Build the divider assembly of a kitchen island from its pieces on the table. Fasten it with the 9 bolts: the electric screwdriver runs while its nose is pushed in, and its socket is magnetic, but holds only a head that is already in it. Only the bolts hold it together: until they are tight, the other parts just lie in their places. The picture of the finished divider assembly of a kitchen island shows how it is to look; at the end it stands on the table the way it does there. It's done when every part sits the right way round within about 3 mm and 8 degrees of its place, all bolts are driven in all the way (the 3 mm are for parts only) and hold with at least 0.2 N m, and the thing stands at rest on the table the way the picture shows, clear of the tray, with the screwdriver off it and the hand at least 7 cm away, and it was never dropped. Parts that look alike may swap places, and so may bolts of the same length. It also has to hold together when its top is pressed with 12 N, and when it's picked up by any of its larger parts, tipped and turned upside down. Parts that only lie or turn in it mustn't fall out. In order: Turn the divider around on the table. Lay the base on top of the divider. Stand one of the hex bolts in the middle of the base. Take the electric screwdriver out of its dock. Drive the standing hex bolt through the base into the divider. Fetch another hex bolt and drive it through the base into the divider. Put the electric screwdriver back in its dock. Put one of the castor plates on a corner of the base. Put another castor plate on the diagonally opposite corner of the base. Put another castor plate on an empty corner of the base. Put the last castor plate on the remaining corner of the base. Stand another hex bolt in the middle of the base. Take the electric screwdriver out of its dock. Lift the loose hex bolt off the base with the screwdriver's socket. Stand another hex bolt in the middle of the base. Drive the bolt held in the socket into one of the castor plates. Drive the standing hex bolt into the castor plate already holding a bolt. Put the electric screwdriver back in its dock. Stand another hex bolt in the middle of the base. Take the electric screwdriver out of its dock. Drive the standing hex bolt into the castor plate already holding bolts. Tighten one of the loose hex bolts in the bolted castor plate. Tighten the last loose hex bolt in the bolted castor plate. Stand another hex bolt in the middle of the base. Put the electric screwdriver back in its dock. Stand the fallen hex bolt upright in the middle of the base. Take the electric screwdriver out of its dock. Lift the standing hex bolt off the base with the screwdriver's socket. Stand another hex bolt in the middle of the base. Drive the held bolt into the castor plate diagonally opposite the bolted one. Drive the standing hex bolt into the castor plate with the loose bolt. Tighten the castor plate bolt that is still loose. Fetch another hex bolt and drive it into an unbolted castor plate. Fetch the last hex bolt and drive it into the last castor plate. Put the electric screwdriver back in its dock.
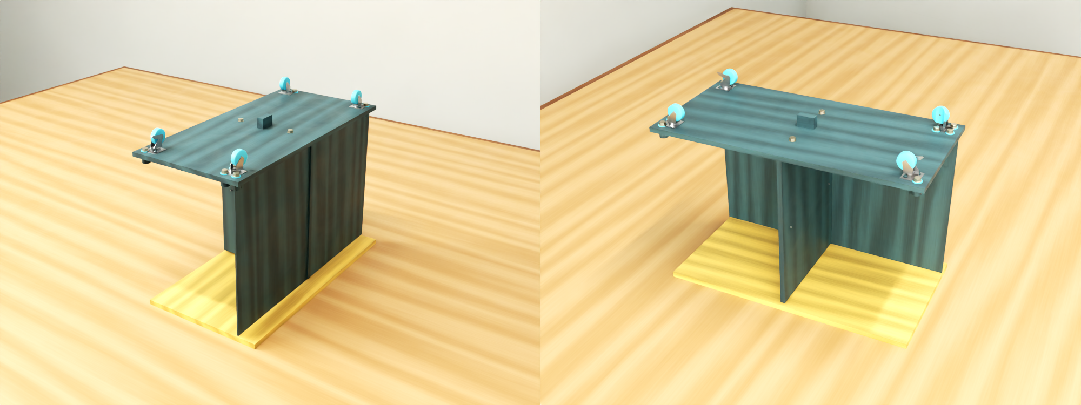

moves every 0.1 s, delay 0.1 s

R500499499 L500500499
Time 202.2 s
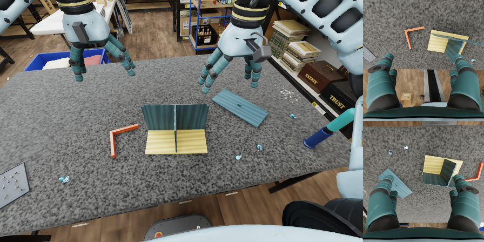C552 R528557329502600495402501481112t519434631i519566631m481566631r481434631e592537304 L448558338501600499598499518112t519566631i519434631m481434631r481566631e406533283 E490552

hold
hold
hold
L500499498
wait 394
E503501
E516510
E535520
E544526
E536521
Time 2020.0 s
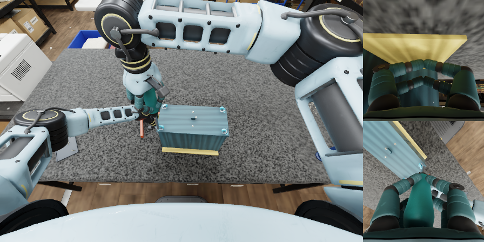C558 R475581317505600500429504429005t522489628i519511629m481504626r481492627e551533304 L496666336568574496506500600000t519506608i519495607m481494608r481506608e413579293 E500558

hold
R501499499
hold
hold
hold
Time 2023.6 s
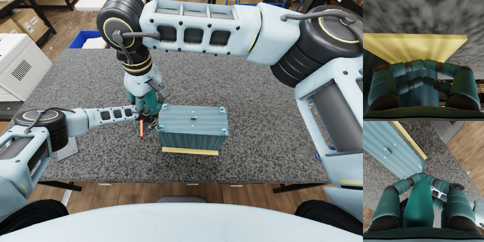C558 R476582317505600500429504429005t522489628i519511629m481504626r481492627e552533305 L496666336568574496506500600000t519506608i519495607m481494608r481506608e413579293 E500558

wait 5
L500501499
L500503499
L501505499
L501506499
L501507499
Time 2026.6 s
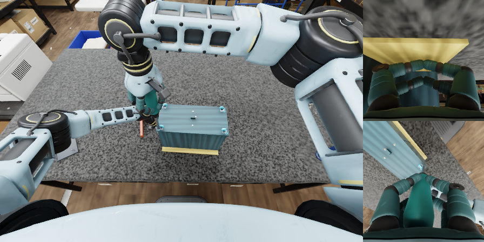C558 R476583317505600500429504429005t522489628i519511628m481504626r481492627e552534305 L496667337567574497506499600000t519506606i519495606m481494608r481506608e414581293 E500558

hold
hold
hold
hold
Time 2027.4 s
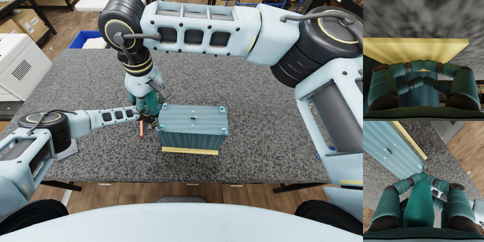C558 R476583317505600500429504429005t522489628i519511628m481504626r481492627e552534306 L496667337567574497506499600000t519506606i519495606m481494608r481506608e414581293 E500558

R500499500
hold
hold
hold
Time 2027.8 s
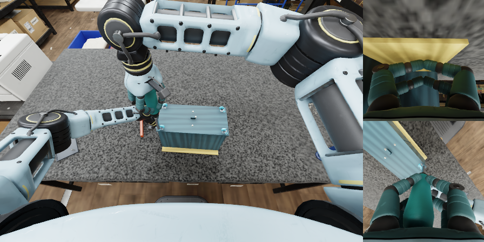C558 R476582317505600500429504429005t522489628i519511628m481504626r481492627e551534305 L496667337567574497506499600000t519506606i519495606m481494608r481506608e414581293 E500558

hold
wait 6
R500500500
R500499500
R500497500
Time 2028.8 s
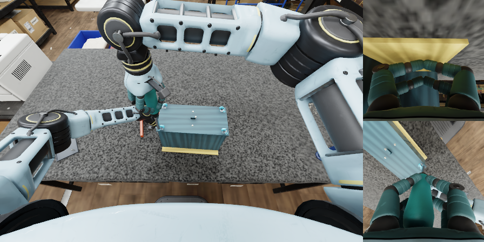C558 R476582317505600500429504429005t523489628i519511628m481504626r481492627e551534305 L496667337567574497506499600000t519506606i519495606m481494608r481506608e414581293 E500558

R501497499
R501496499
hold
hold
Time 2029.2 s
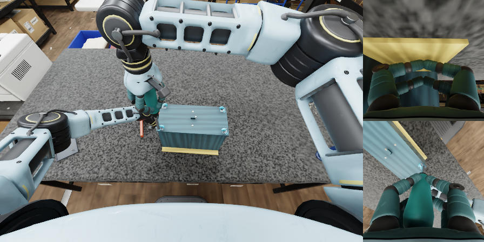C558 R476581317505600500429504429005t523489628i519511628m481504626r481492627e551533305 L496667337567574497506499600000t519506606i519495606m481494608r481506608e414581293 E500558

hold
hold
R500499500
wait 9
R501497499
R501491499
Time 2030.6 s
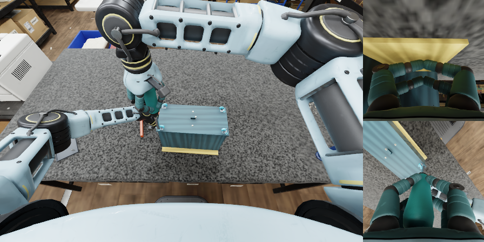C558 R476581317505600500429504429005t523489628i519511628m481504626r481492627e551533305 L496667337567574497506499600000t519506606i519495606m481494608r481506608e414581293 E500558

R501482499
R502474501
R506470503
R519477508
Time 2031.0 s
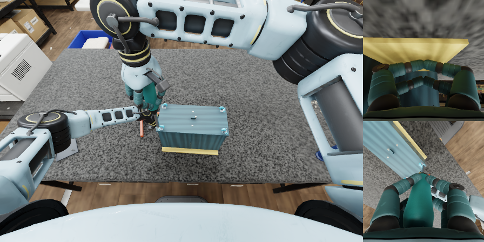C558 R476576317505600500429504429005t523489628i519511628m481504626r481492627e551531305 L496667337567574497506499600000t519506606i519495606m481494608r481506608e414581293 E500558

R534489512
R545498515
R549502516
R544502514 L500502498
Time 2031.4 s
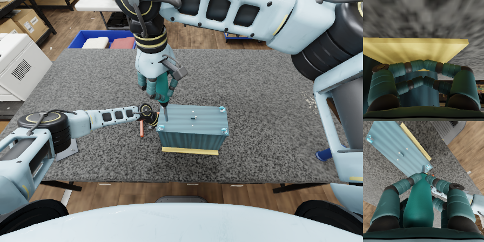C558 R486572321505600500429504429005t522489628i519511628m481504626r481492627e559530305 L496667337567574497506499600000t519506606i519495606m481494608r481506608e414581293 E500558

R535501511500500500500 L500499498
R522500507 L500497498
L500496498
hold
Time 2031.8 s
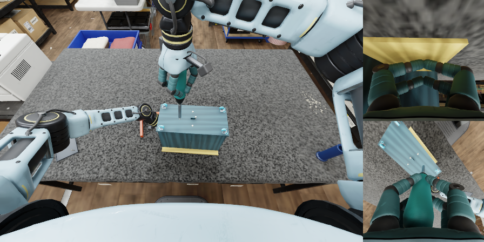C558 R496573324504600500429503429005t522489628i519511628m481504626r481492627e570531303 L495666336567574496506500600000t519506607i519494607m481494608r481506608e413581292 E500558

hold
hold
hold
hold
hold
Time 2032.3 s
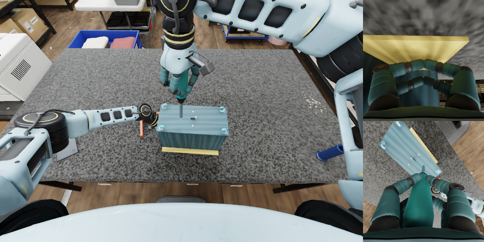C558 R497573325505600500429504429005t522489628i519511628m481504626r481492627e571531303 L496666336568574496506500600000t519506608i519495607m481494608r481506608e413580292 E500558

hold
hold
hold
hold
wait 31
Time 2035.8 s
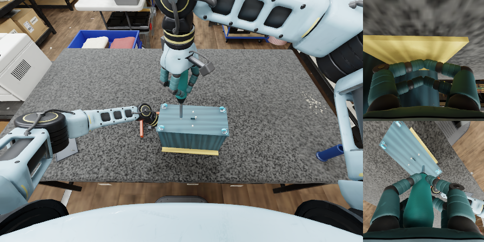C558 R497573324505600500429504429005t522489628i519511628m481504626r481492627e571531303 L496666336568574496506500600000t519506608i519495607m481494608r481506608e413580292 E500558

hold
hold
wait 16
R498498498
R491497495
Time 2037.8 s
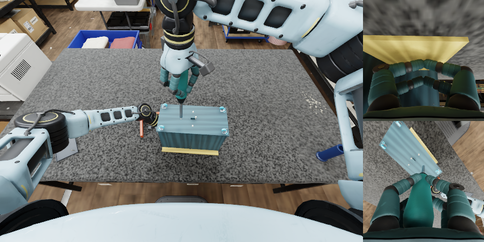C558 R497573324505600500429504429005t522489628i519511628m481504626r481492627e571531303 L496666336568574496506500600000t519506608i519495607m481494608r481506608e413580292 E500558

R481496491
R470495487
R462495484
R458497483501500500500
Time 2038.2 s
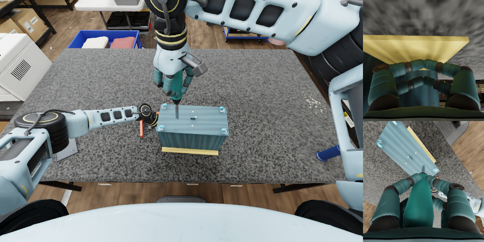C558 R492572323505600500429504429005t522489628i519511628m481504626r481492627e566530304 L495666336567574496506500600000t519506608i519495607m481494608r481506608e413580292 E500558

R459499484
R466500487
R475500490 L501499499
R486500493
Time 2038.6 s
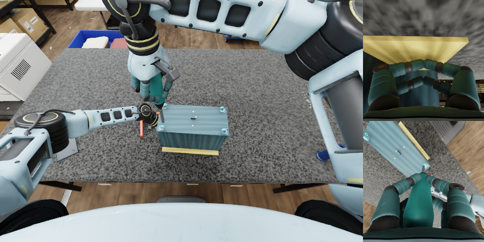C558 R479572318506600500429504429005t522489628i519511628m481504626r481492627e554529304 L496666336568574496506500600000t519506608i519495607m481494608r481506608e413580292 E500558

hold
hold
hold
hold
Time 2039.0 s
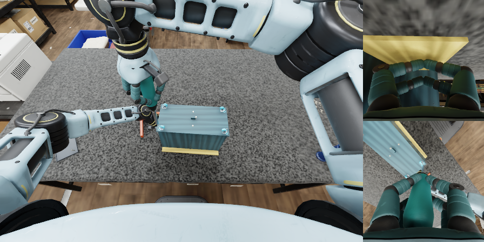C558 R475573317505600501429504429005t522489628i519511628m481504626r481492627e551529303 L496666336568574496506500600000t519506608i519495607m481494608r481506608e413580292 E500558

hold
hold
hold
hold
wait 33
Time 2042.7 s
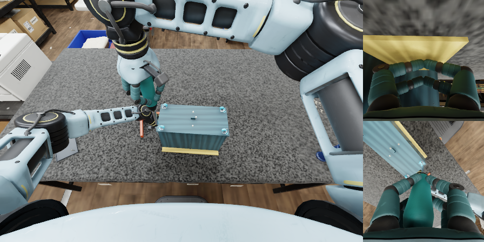C558 R475573317505600501429504429005t522489628i519511628m481504626r481492627e551529303 L496666336568574496506500600000t519506608i519495607m481494608r481506608e413580292 E500558

hold
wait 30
R501500498
R501504497501500500500
R501509496
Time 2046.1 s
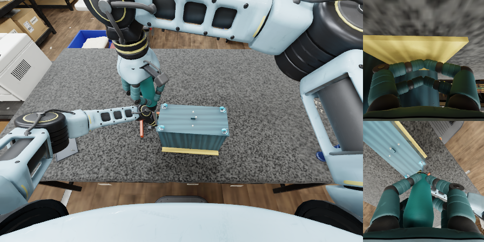C558 R475573317505600501429504429005t522489628i519511628m481504626r481492627e551529303 L496666336568574496506500600000t519506608i519495607m481494608r481506608e413580292 E500558

R502512497
R502513498
R502511499
R502508500
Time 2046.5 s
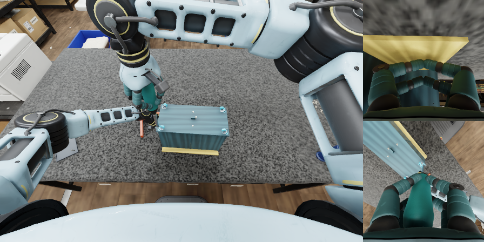C558 R476577316505600501429505429005t522489628i519511628m481504626r481492627e552530304 L496666336568574496506500600000t519506608i519495607m481494608r481506608e413580292 E500558

R502504499
hold
hold
hold
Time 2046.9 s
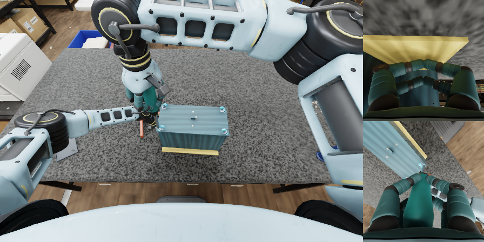C558 R476579316505600501429505429005t522489628i519511628m481504626r481492627e552531304 L496666336568574496506500600000t519506608i519495607m481494608r481506608e413580292 E500558

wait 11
R501499498
R501500498
hold
R501501499
R501500499
hold
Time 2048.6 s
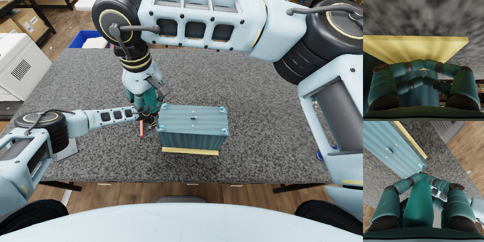C558 R476579316505600501429505429005t522489628i519511628m481504626r481492627e552532304 L496666336568574496506500600000t519506608i519495607m481494608r481506608e413580292 E500558

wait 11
R501497498
hold
R501498498
hold
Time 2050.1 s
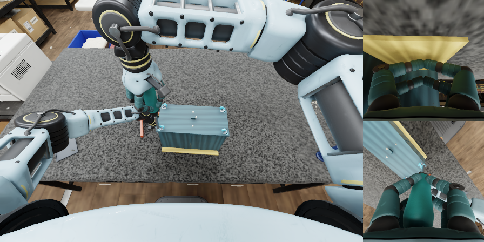C558 R476579316505600501429505429005t522489628i519511628m481504626r481492627e552532304 L496666336568574496506500600000t519506608i519495607m481494608r481506608e413580292 E500558

hold
hold
hold
hold
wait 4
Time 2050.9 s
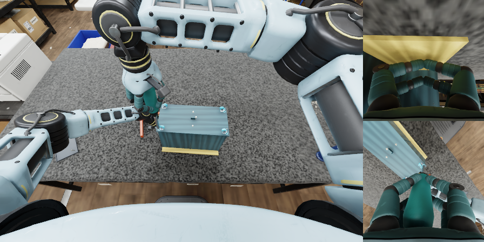C558 R476580316505600501429505429005t522489628i519511628m481504626r481492627e552532304 L496666336568574496506500600000t519506608i519495607m481494608r481506608e413580292 E500558

hold
hold
R501499498
R502500498
hold
R502500499
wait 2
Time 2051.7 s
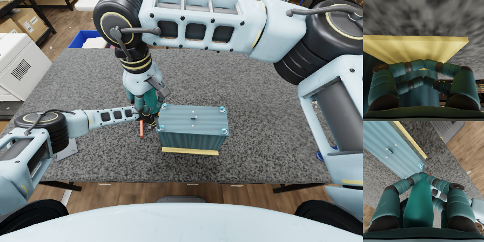C558 R476580316505600501429505429005t522489628i519511628m481504626r481492627e552532304 L496666336568574496506500600000t519506608i519495607m481494608r481506608e413580292 E500558

hold
hold
hold
hold
hold
hold
hold
hold
hold
hold
R501499499
hold
hold
R501499498
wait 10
R501499499
hold
hold
hold
hold
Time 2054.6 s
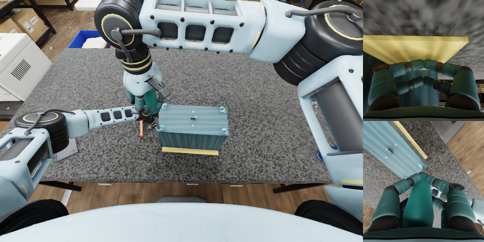C558 R476581316505600501429505429005t522489628i519511628m481504626r481492627e552532304 L496666336568574496506500600000t519506608i519495607m481494608r481506608e413580292 E500558

hold
hold
hold
hold
hold
hold
hold
hold
hold
hold
R501499498
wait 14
R500498499
hold
hold
R500498499
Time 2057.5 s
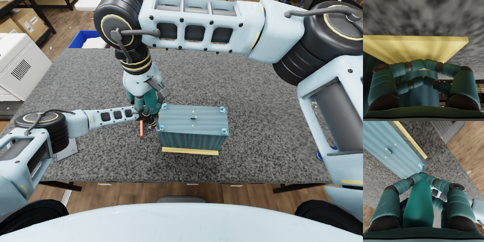C558 R476581316505600501429505429005t522489628i519511628m481504626r481492627e552532304 L496666336568574496506500600000t519506608i519495607m481494608r481506608e413580292 E500558

hold
hold
hold
hold
hold
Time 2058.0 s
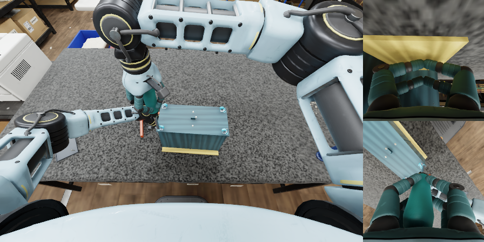C558 R475581316505600501429505429005t522489628i519511628m481504626r481492627e552532304 L496666336568574496506500600000t519506608i519495607m481494608r481506608e413580292 E500558

R502499498
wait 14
R501498499
hold
hold
hold
hold
hold
hold
hold
hold
hold
hold
hold
hold
hold
R501499499
R501500499
hold
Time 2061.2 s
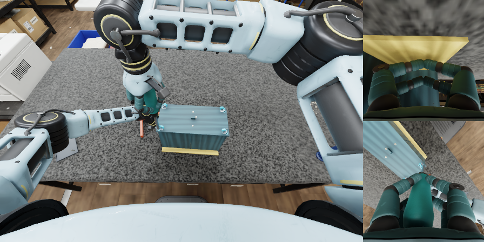C558 R476581316505600501429505429005t522489628i519511628m481504626r481492627e552532304 L496666336568574496506500600000t519506608i519495607m481494608r481506608e413580292 E500558

R501500499
hold
hold
hold
hold
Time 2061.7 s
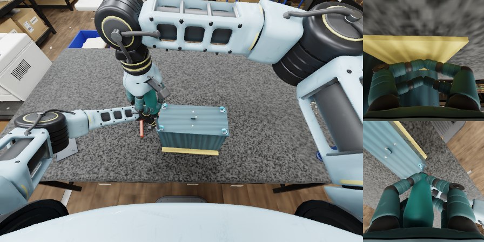C558 R476581316505600501429505429005t522489628i519511628m481504626r481492627e552532304 L496666336568574496506500600000t519506608i519495607m481494608r481506608e413580292 E500558

hold
hold
hold
hold
hold
hold
hold
hold
R501498498
hold
hold
hold
R501498499
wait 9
R501499498
R501500498
R501501498
R501501499
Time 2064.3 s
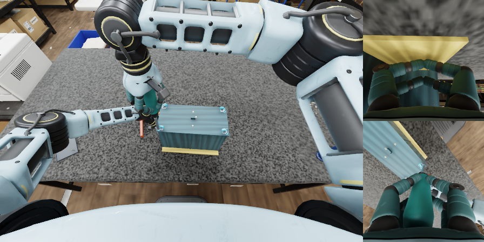C558 R475581316505600501429505429005t522489628i519511628m481504626r481492627e552532304 L496666336568574496506500600000t519506608i519495607m481494608r481506608e413580292 E500558

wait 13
R501499498
hold
hold
hold
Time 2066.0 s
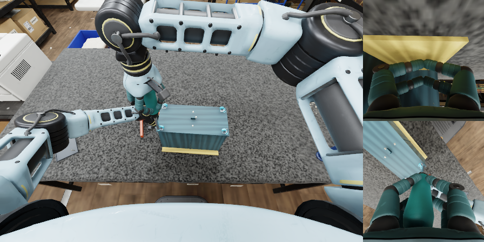C558 R475582316505600501429505429005t522489628i519511628m481504626r481492627e552533304 L496666336568574496506500600000t519506608i519495607m481494608r481506608e413580292 E500558

R501499499
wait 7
R501498499
hold
R501497499
hold
hold
hold
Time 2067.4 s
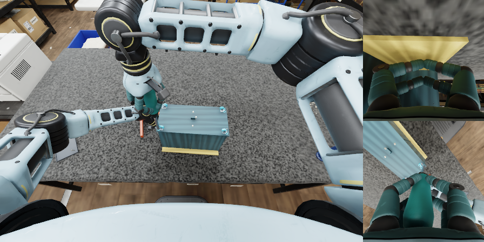C558 R475582316505600501429505429005t522489628i519511628m481504626r481492627e552533304 L496666336568574496506500600000t519506608i519495607m481494608r481506608e413580292 E500558

R501498499
hold
hold
hold
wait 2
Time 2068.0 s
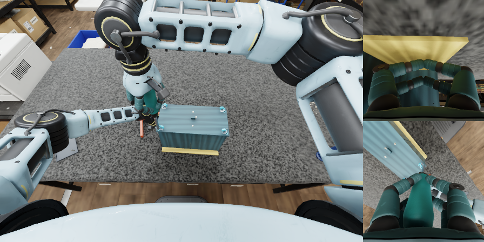C558 R475581317505600501429505429005t522489628i519511628m481504626r481492627e552533304 L496666336568574496506500600000t519506608i519495607m481494608r481506608e413580292 E500558

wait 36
R501499498
hold
R501500499
R501500499
hold
hold
hold
hold
hold
hold
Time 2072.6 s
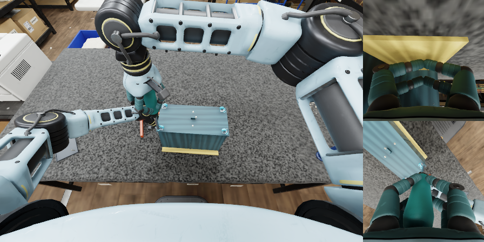C558 R475582317505600501429505429005t522489628i519511628m481504626r481492627e552533304 L496666336568574496506500600000t519506608i519495607m481494608r481506608e413581292 E500558

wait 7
R501498499
R501497499
hold
hold
R501498498
R502498498
hold
hold
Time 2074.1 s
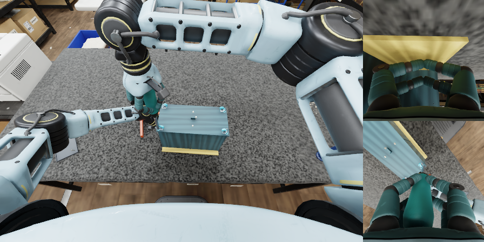C558 R475582317505600501429505429005t522489628i519511628m481504626r481492627e552533304 L496666336568574496506500600000t519506608i519495607m481494608r481506608e413580292 E500558

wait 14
R502499498
hold
hold
hold
hold
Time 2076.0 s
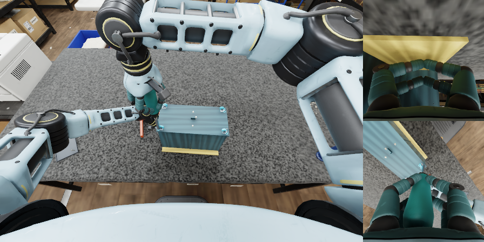C558 R476582316505600501429505429005t522489628i519511628m481504626r481492627e552533304 L496666336568574496506500600000t519506608i519495607m481494608r481506608e413580292 E500558

hold
hold
hold
hold
hold
hold
hold
hold
R501499499
hold
R501500499
hold
R501499499
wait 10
R501498498
hold
R501497498
hold
R500497498
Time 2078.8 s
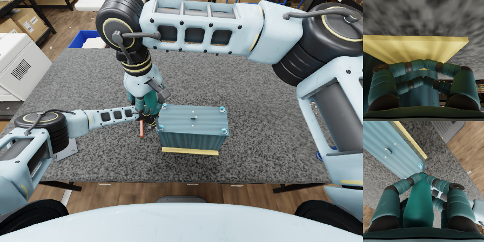C558 R476582316505600501429505429005t522489628i519511628m481504626r481492627e552533304 L496666336568574496506500600000t519506608i519495607m481494608r481506608e413580292 E500558

R500498497
hold
R501499498
hold
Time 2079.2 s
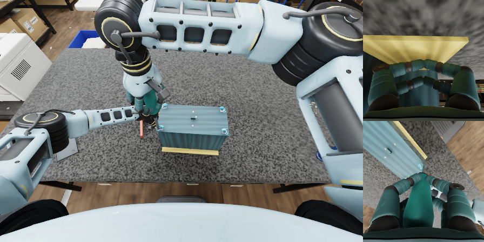C558 R475581316505600501429505429005t522489628i519511628m481504626r481492627e552533304 L496666336568574496506500600000t519506608i519495607m481494608r481506608e413580292 E500558

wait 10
R501499498
hold
R501500499
R501500499
hold
hold
hold
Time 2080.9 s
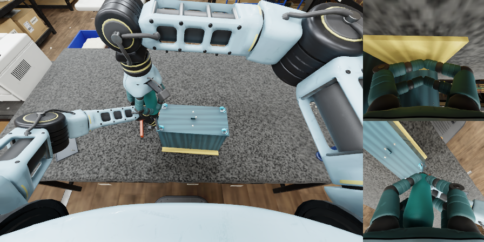C558 R475582316505600501429505429005t522489628i519511628m481504626r481492627e552533304 L496666336568574496506500600000t519506608i519495607m481494608r481506608e413580292 E500558

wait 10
R501499499
R501498499
hold
hold
hold
R502497499
hold
R502498498
hold
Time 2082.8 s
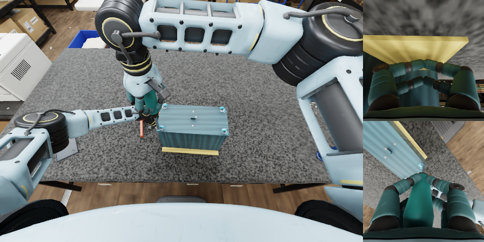C558 R476582316505600501429505429005t522489628i519511628m481504626r481492627e552533304 L496666336568574496506500600000t519506608i519495607m481494608r481506608e413580292 E500558

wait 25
R501498499
hold
hold
hold
hold
hold
hold
hold
hold
hold
hold
hold
hold
hold
hold
R501499499
hold
R501500499
R501500499
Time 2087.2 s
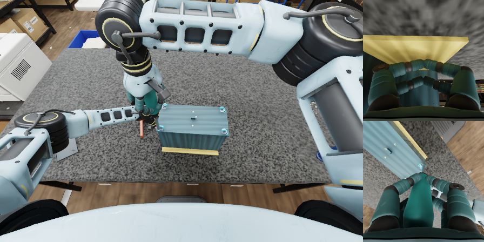C558 R476582316505600501429505429005t522489628i519511628m481504626r481492627e552533304 L496666336568574496506500600000t519506608i519495607m481494608r481506608e413580292 E500558

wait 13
R501498499
R501497499
hold
hold
hold
R502498499
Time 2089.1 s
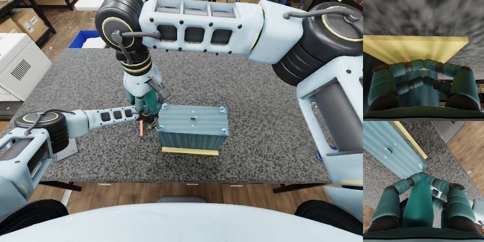C558 R476582316505600501429505429005t522489628i519511628m481504626r481492627e552533304 L496666336568574496506500600000t519506608i519495607m481494608r481506608e413580292 E500558

hold
hold
R501498499
hold
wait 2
